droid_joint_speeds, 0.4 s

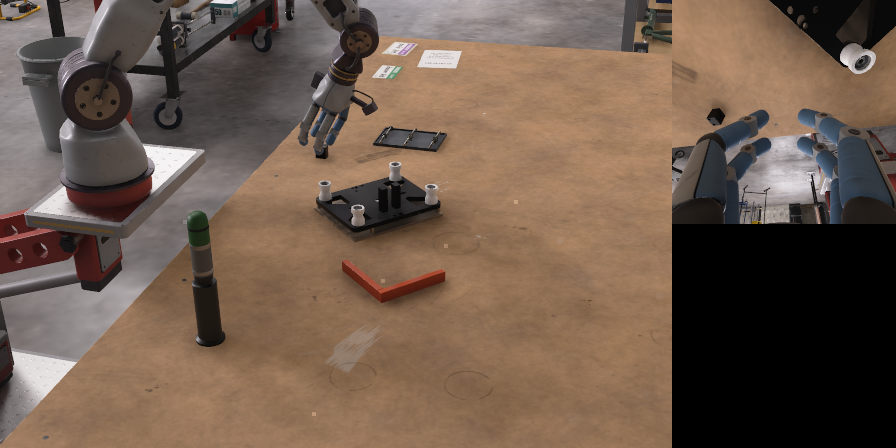R joints -34 32 115 18 52 118, 608 293 111, -38 4 -92, -13 -99 1, 31, tips 18 -24 147, 18 24 147, -18 23 146, -18 -24 146. Torso joints 380. Base. Camera 1272 -1524 928, -29 84 -46, 95 31 -4

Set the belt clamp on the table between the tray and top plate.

[-0.32, 0.24, -0.10, 0.12, -0.07, -0.06, 0.75, 0.000, 0.000, 0.000, 0.000, 0.000, 0.000, 0.000, 0.000, 0.000, 0.000, 0.000, 0.000, 0.000, 0.000, 0.000, 0.000]
